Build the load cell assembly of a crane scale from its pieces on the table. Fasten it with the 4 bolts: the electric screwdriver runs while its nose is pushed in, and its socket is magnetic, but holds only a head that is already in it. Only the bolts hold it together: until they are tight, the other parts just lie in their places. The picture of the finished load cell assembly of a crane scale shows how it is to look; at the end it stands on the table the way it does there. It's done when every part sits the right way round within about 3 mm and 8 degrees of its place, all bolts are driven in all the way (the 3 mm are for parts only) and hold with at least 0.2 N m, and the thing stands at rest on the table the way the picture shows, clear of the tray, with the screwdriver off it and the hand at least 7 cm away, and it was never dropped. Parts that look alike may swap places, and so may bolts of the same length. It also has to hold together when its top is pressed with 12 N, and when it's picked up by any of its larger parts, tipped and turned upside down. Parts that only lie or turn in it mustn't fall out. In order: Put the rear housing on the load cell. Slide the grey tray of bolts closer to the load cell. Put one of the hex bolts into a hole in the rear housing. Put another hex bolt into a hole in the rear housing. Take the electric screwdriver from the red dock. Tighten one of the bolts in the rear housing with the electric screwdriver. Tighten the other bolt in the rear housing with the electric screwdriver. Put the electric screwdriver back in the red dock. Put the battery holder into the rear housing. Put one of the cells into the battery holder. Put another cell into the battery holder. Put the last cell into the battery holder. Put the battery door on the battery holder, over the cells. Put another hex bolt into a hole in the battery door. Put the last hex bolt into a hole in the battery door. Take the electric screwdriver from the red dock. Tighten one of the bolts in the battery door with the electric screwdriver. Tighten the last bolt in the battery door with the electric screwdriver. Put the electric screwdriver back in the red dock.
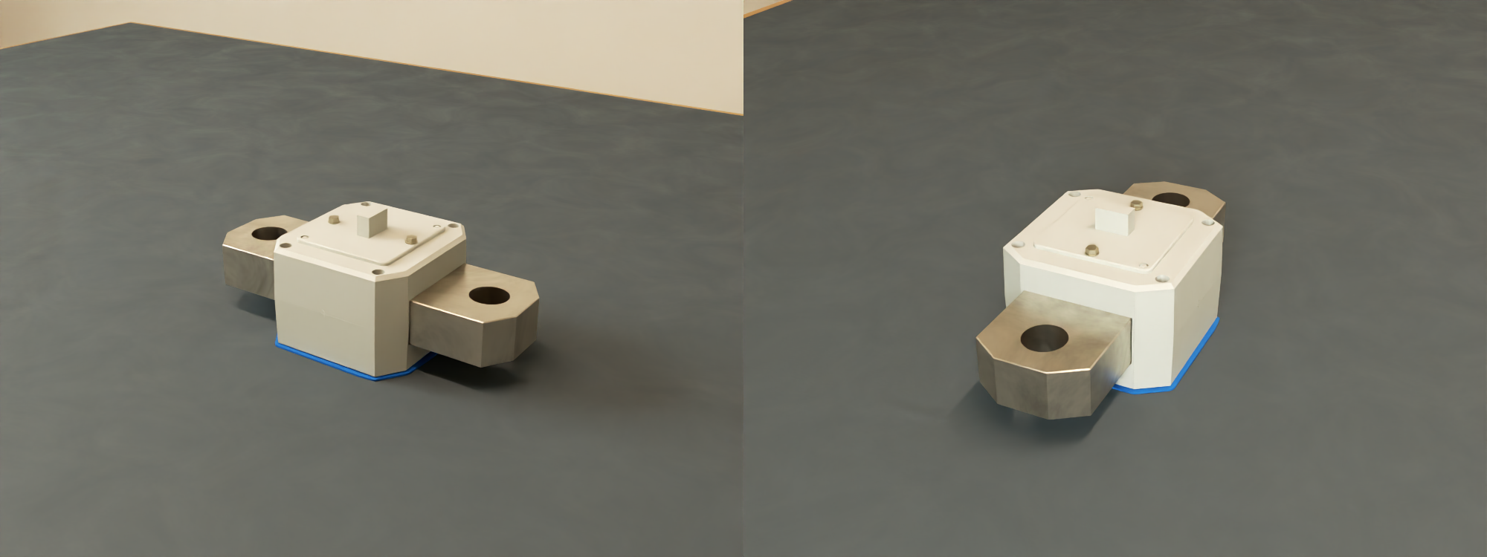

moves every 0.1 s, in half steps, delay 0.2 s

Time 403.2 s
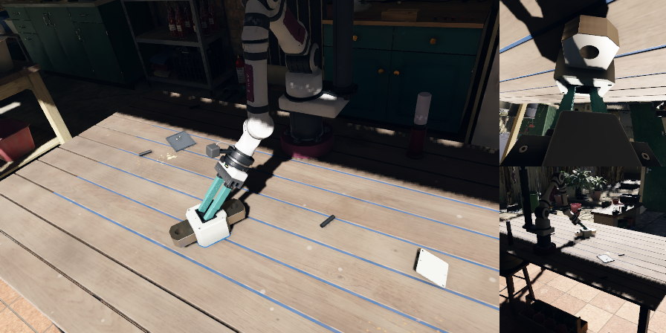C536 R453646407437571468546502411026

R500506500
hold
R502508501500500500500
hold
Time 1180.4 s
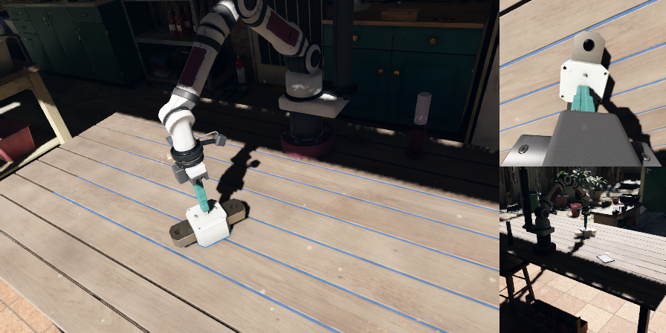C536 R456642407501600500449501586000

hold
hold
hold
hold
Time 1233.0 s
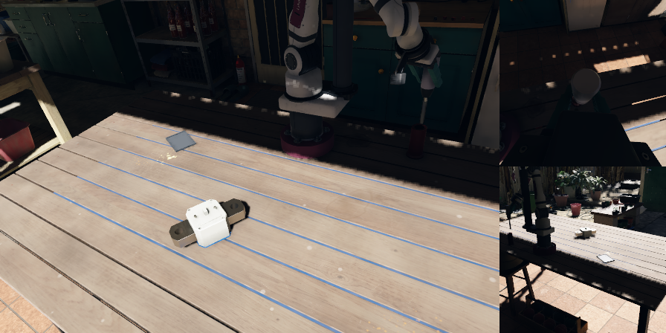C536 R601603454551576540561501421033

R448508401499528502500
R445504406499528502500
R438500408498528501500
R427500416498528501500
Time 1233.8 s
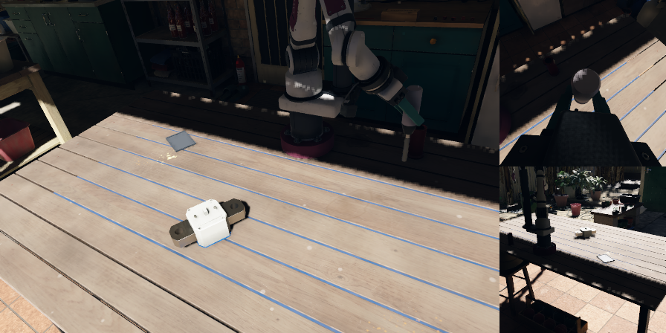C536 R575605417562576517525501403033

R409508435500526500500
R403504440499526502500
R401500447499526502500
R396498456499526502500
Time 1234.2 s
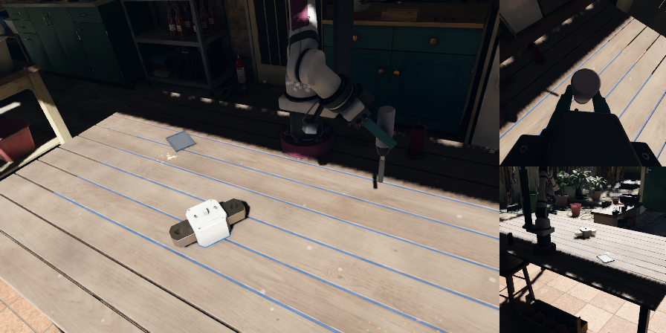C536 R556607404565576506507502400033

R393498466499526502500
R393502474499526502500
R394504479499524502500
R393504487499524502500
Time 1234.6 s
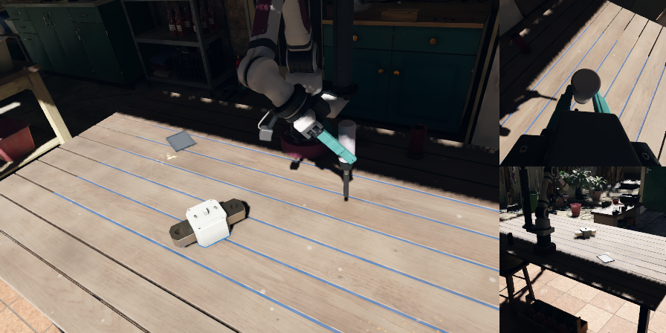C536 R534607396565576494489501401033

R391504494499524502500
R389504502500524500500
R388504506500524500500
R388506510499524502500
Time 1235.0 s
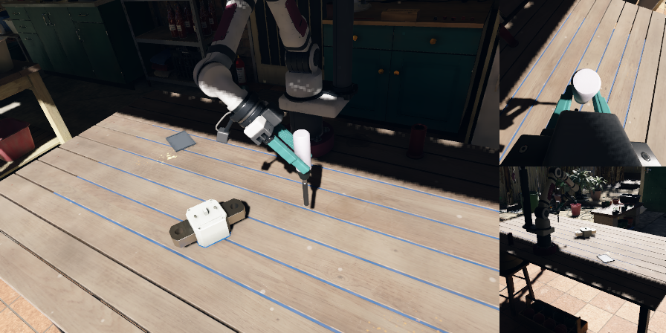C536 R512608395563576483472501404033

R390506513501524502500
R392504520501524502500
R396502525500522500500
R400506533500522500500
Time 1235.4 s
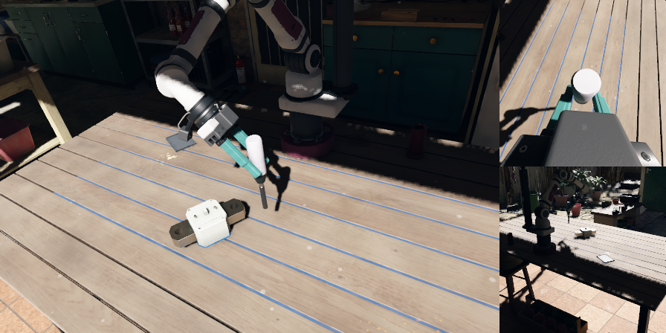C536 R489609398559576473456502410033

R407510539500522500500
R417512540499520502500
R428514537501516502500
R453518525502510501500
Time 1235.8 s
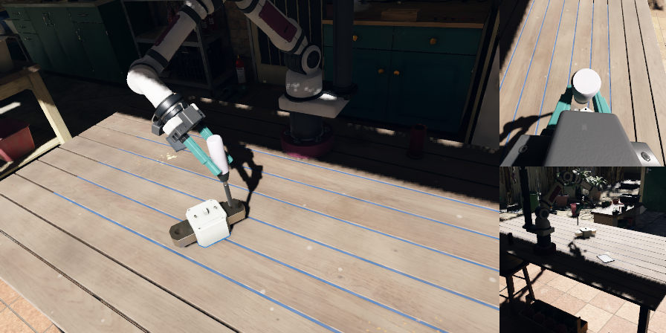C536 R470610405554576463443501418033

R473516513500506500500
R490510505
hold
R500498500
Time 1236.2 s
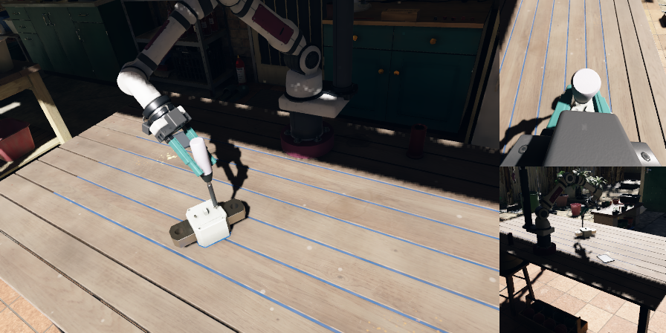C536 R463614409552576461439501421033

hold
hold
hold
hold
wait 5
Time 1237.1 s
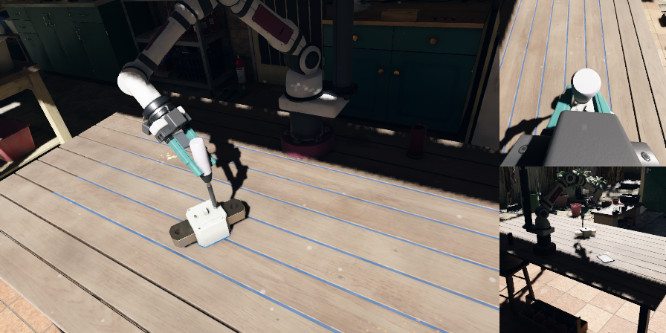C536 R463614409552576461439501421033

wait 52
R498500501
R495502503
hold
R499502502
hold
R500500500
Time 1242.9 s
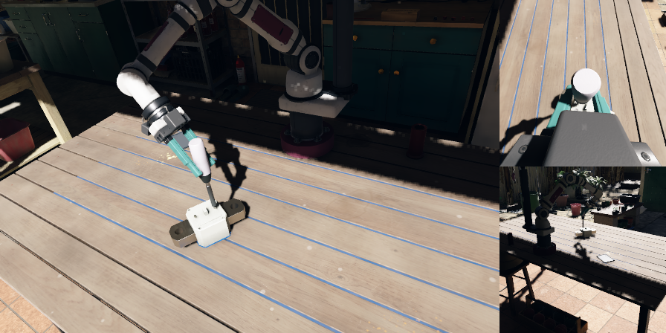C536 R462614409552576461439501421033

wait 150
R500500500
R499506502
R499510502
R499512502
R499514502
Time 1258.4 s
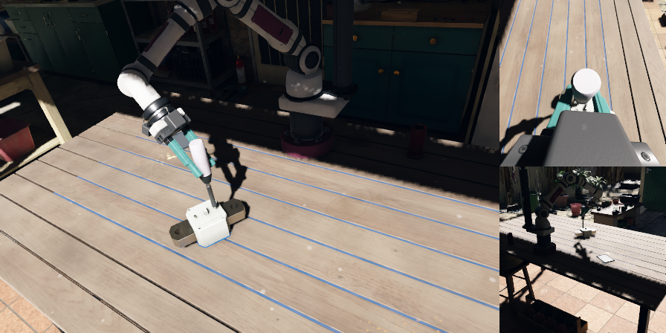C536 R462615409552576461439501421033

R500518500
R500518500
R500516500
hold
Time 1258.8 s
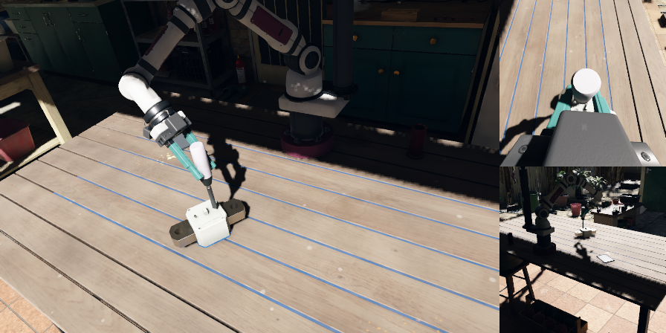C536 R462617409552576461439502421033

hold
hold
hold
hold
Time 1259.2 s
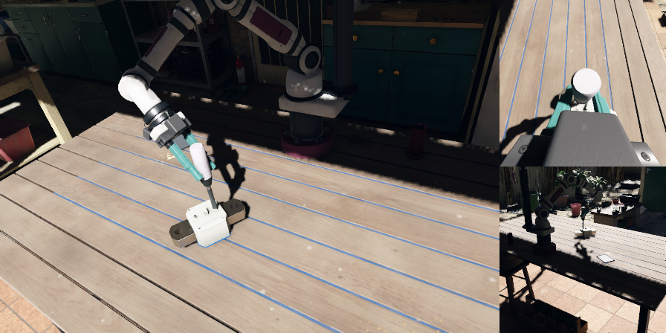C536 R462617409553575461439502421033

hold
hold
hold
hold
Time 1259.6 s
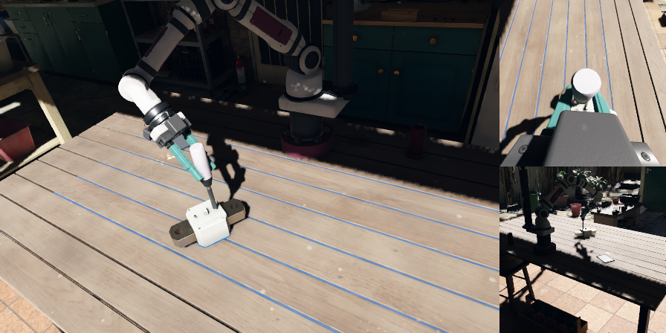C536 R462617409553575461439502421033

hold
hold
R500512500
hold
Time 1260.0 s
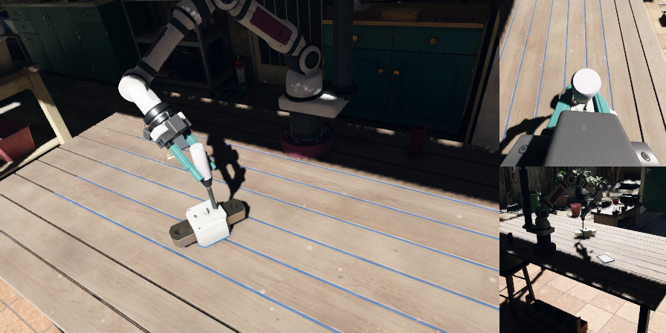C536 R462617409553575461439502421033

hold
hold
R500512500
hold
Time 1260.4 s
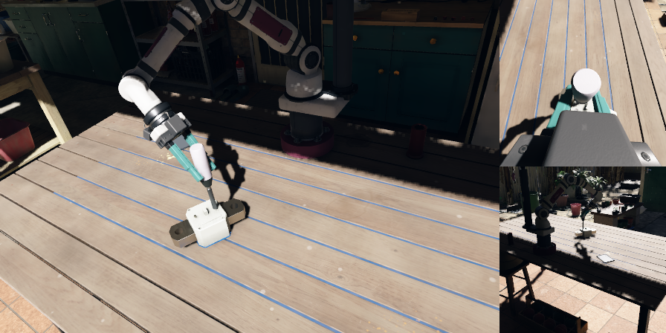C536 R462618409553575461439502421033

hold
R500512500
hold
hold
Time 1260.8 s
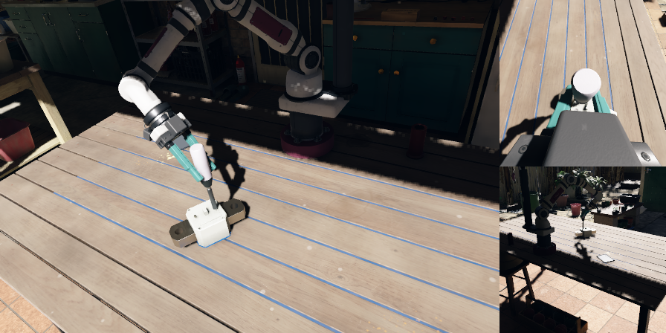C536 R462618409553575461439502421033

R500512500
hold
hold
R500512500
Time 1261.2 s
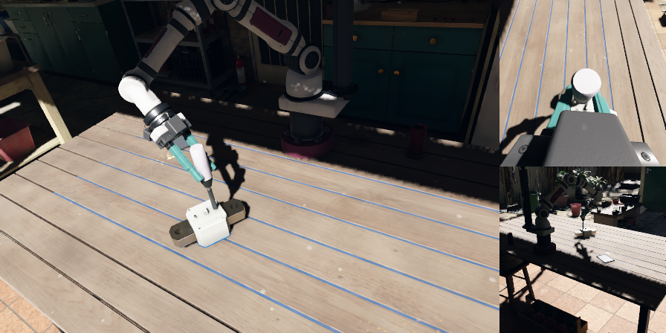C536 R462618409553575461439502421033

hold
hold
R500512500
hold
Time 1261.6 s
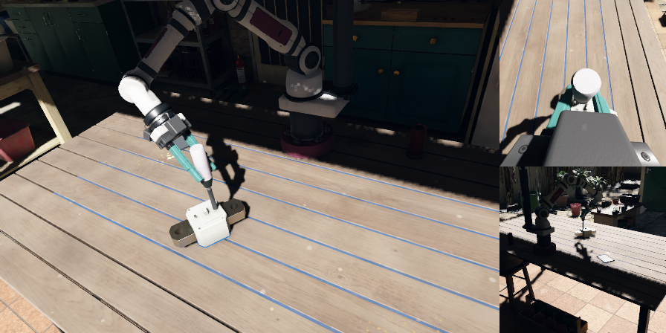C536 R462618409553575461439502421033

R500512500
hold
hold
R500514500
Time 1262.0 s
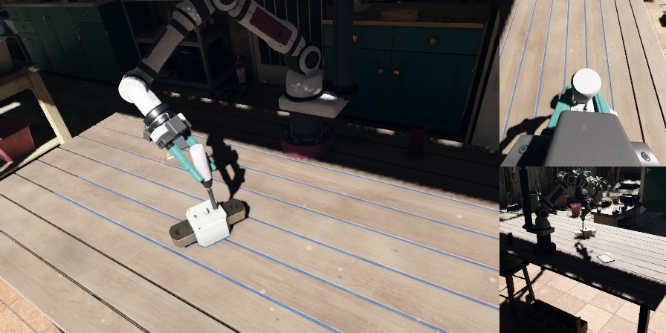C536 R462618409553575461439502421033

hold
R500512500
hold
hold
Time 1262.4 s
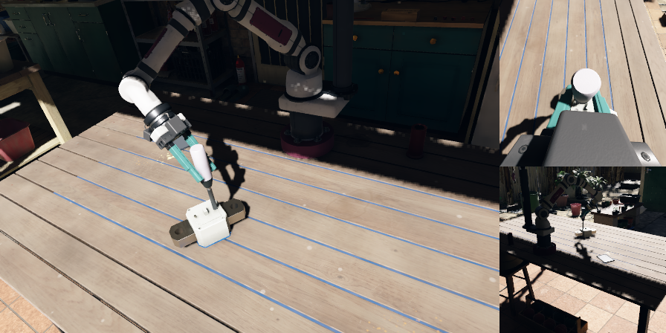C536 R462618409553575461439502421033

hold
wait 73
R496510499502500499500
R490506497506500495500
R487504494507500490500
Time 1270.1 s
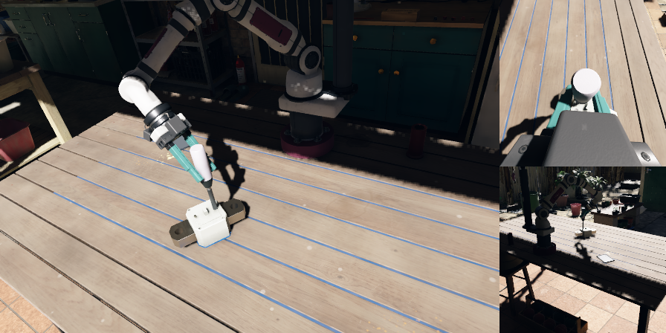C536 R462618409554575461439503421033

R483504493508500488500
R484506491508500486500
R484506491508502486500
R484508491508502486500
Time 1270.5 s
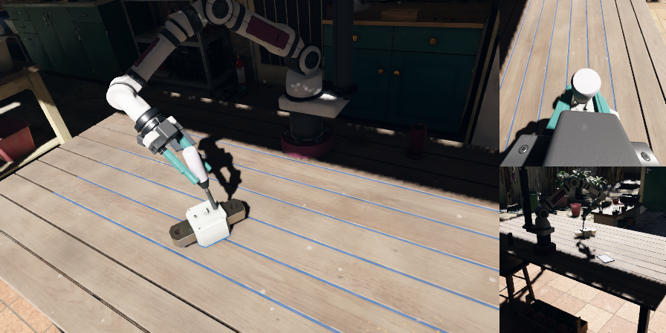C536 R459618407562571466440514421033

R484508491508502486500
R486508492508500486500
R488508492506502487500
R490506493505502491500
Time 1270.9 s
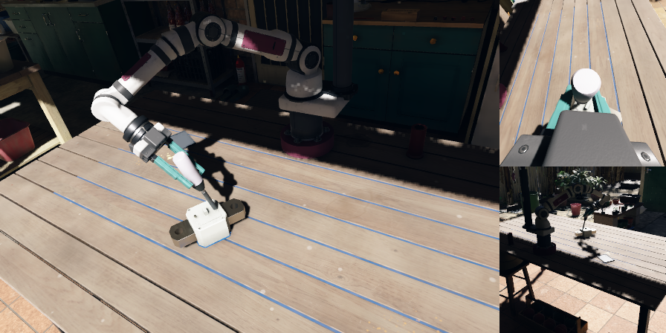C536 R456618406569566470443526422032

R493500496502502494500
R497486497
R499468498
R499456498498500506500
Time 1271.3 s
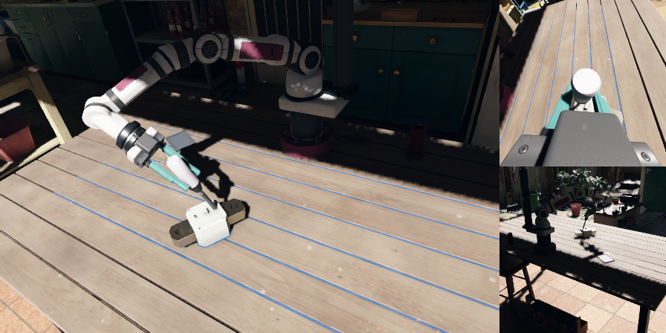C536 R454617405572563471443530424032

R494458500493500515500
R490474499489500522500
R489496497488500528500
R489510495488500528500
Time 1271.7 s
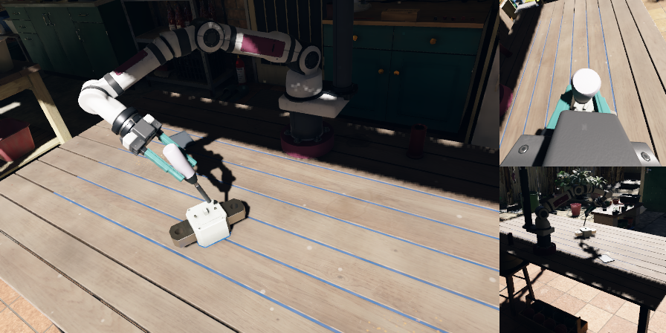C536 R453610404566568468440521423032

R489514497487500523500
R490514497490500518500
R494512498494500513500
R499508498
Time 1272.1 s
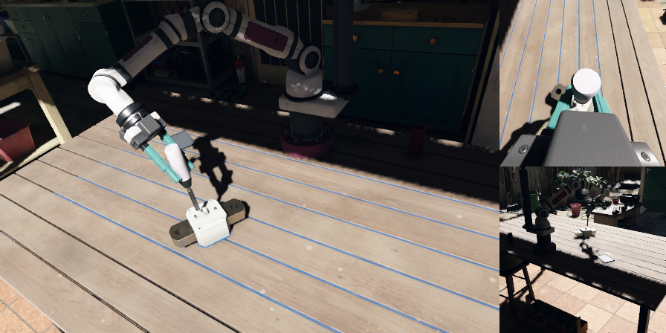C536 R451613403554575462438504421032

hold
hold
hold
hold
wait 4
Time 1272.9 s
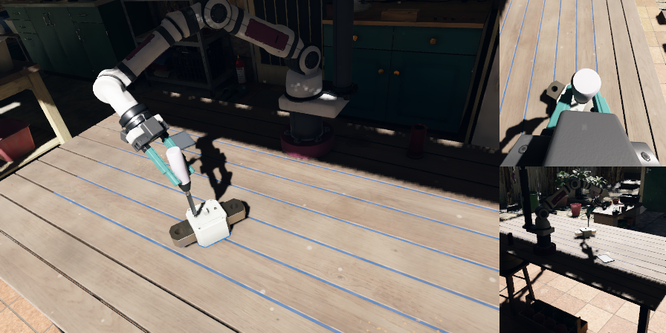C536 R451614403552576461438502421032

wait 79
R498500499
R498500499498500501500
R498500499
hold
hold
hold
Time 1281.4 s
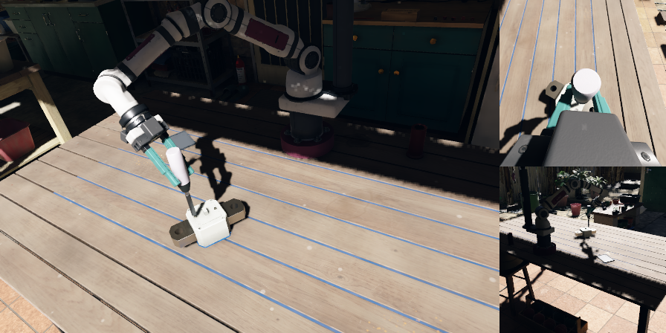C536 R451614403551576460438500421032

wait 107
R499504502
R501508502
R501512502
R499512502
R500516500
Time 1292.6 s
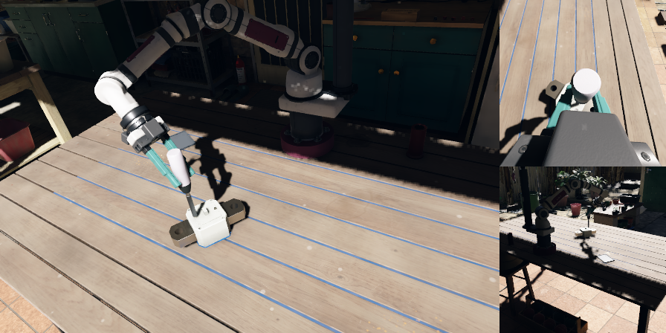C536 R451616403551576460438500421032

R500518500
R500516500
R500516500
R500516500
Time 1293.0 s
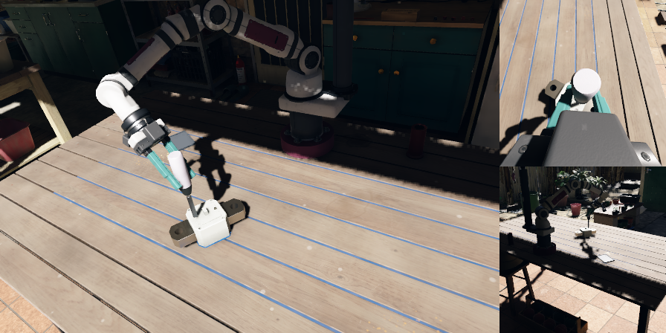C536 R451617403552576460438501421032

R500514500
hold
R500512500
hold
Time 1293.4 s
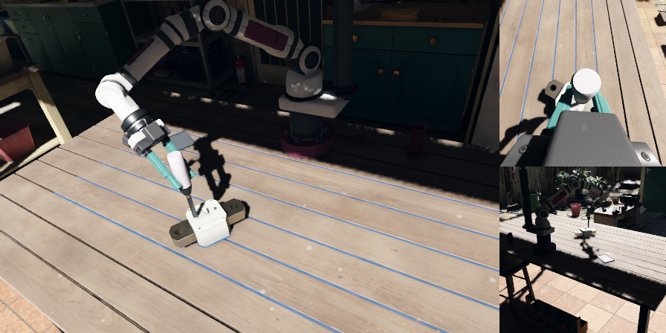C536 R451617403552575460438501421032

hold
R500512500
hold
R500514500
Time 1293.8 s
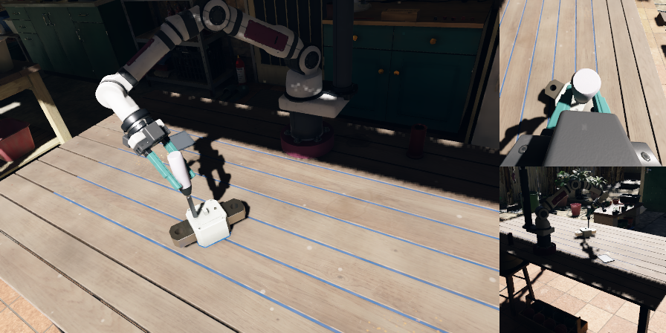C536 R451617403552576460438501421032

hold
R500512500
hold
hold
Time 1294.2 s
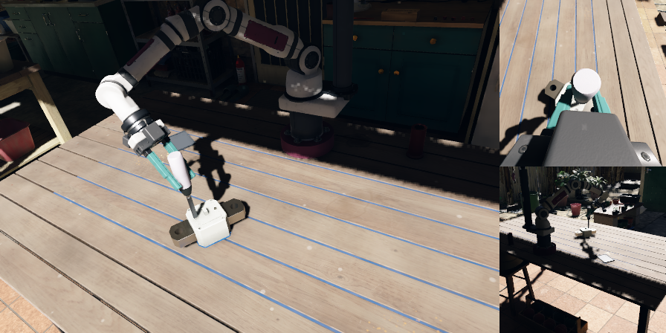C536 R451617403552575460438501421032

R500512500
hold
R500514500
hold
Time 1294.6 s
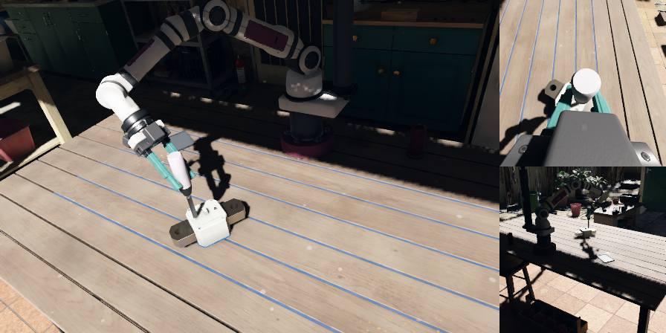C536 R451618403552576460438501421032

R500512500
hold
hold
R500512500
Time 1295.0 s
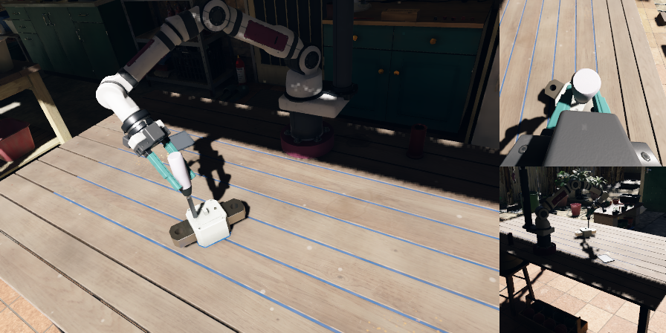C536 R451618403552576460438501421032

hold
R500514500
hold
R500512500
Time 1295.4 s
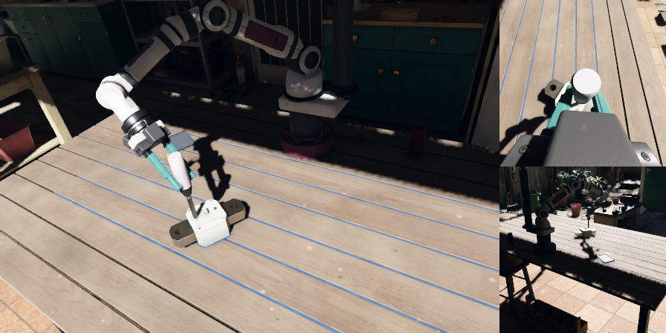C536 R451618403552576460438501421032

hold
R500512500
hold
R500512500
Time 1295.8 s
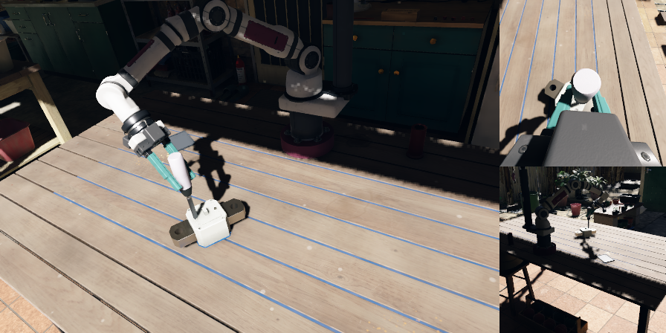C536 R451618403552576460438501421032

R500514500
hold
hold
R500512500
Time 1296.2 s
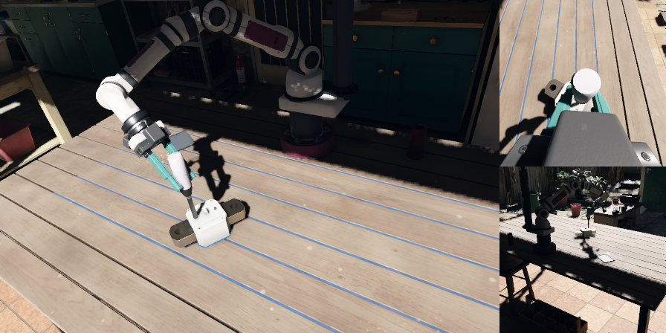C536 R451618403552576460439501421032

hold
hold
R500514500
hold
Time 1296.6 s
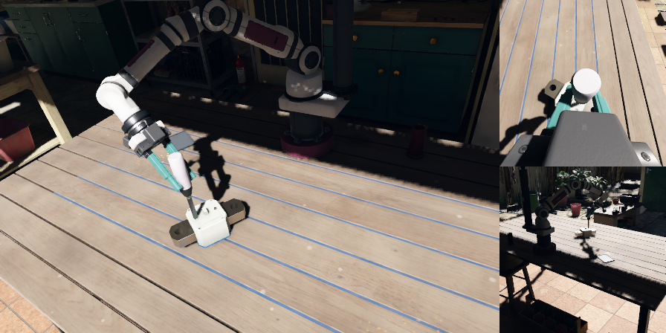C536 R451618403552576460438501421032

hold
hold
hold
hold
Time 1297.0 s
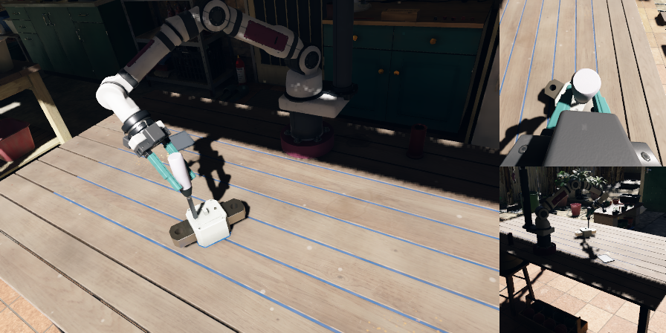C536 R451618403552576460438501421032

hold
hold
hold
hold
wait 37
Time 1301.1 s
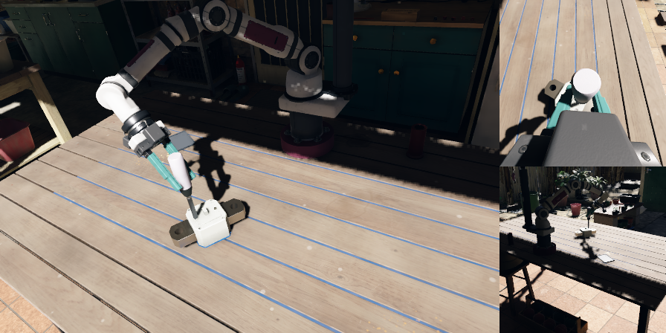C536 R451618403552575460438501421032

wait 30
R504512501503500505500
R510510501501500511500
R515508500501498517500
R517506499502498520500
R517506499504498520500
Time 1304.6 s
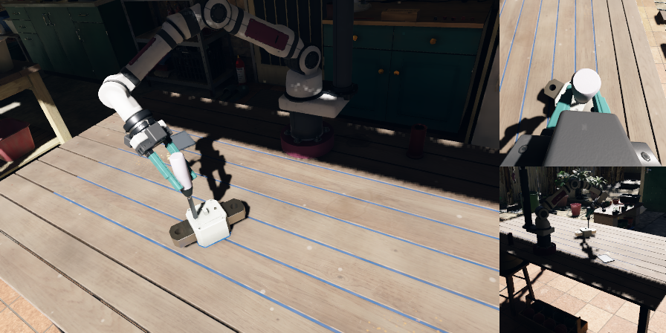C536 R452618403548578459438497422032

R516506501502500520500
R516508501502500520500
R516508501502500520500
R516508501503498518500
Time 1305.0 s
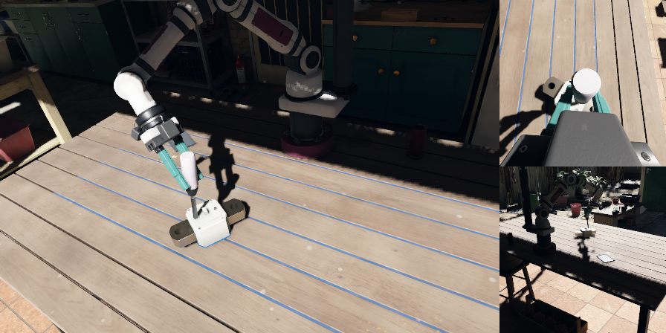C536 R456619403537584460439490421032

R516508501504498516500
R513506500502500513500
R508502500502500509500
R504494501
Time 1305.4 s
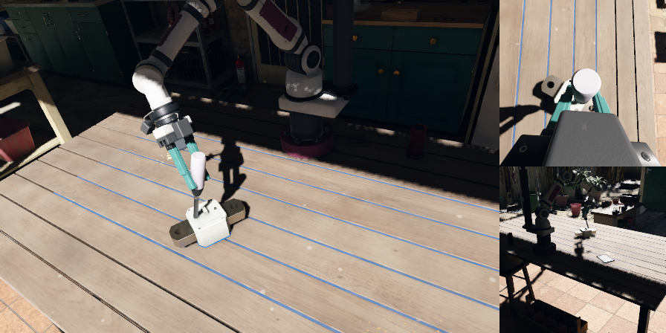C536 R459619403526588461441483421032

R502484501
R501476498
R501472498
R501482498
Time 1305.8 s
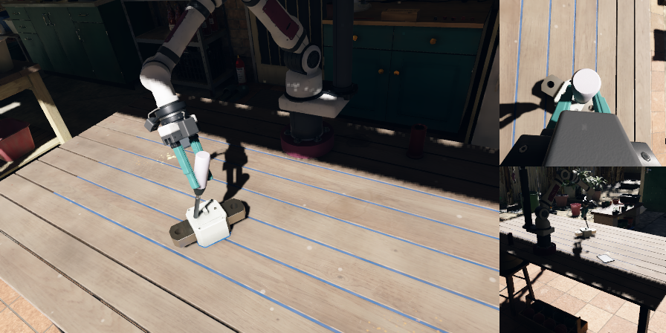C536 R460617403524589462442482421032

hold
hold
hold
hold
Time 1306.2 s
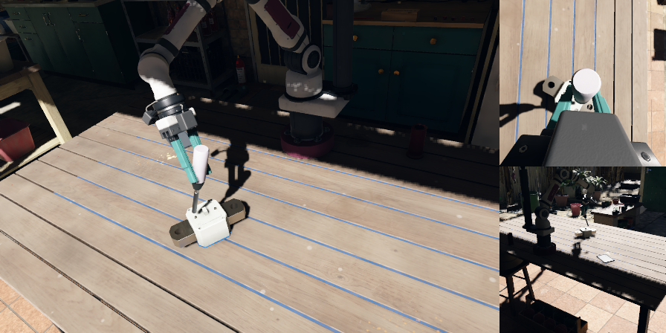C536 R460615403524589462442482421032

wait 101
R500496500
R512482495500498500500
R531466488501494498500
R561466477501488496500
R588476464499482496500
R603488462500478494500
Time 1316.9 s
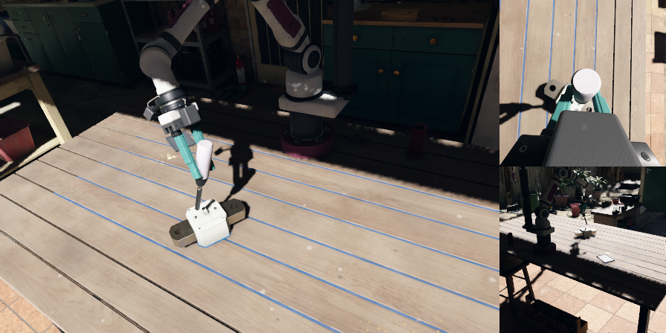C536 R466610400526589463445483418032

R607496463500476494500
R609498470500478494500
R613496478500478494500
R612494488500476492500
